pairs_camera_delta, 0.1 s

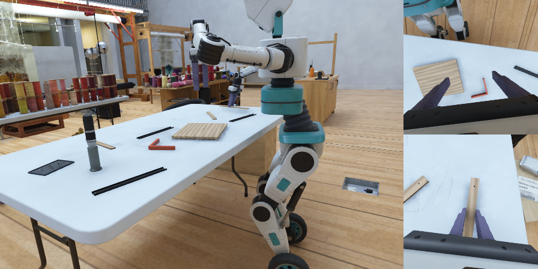R 237 -237 2215, -20 85 49, 70 -23 68, 27. L -1 -222 1254, 5 96 26, -30 27 -92, 128. Base. Camera 409, -5 -96 -26

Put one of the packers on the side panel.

R: position x=-9 y=-12 z=-23 rotation rx=-0.1 ry=-3.1 rz=-2.0 grip=-15
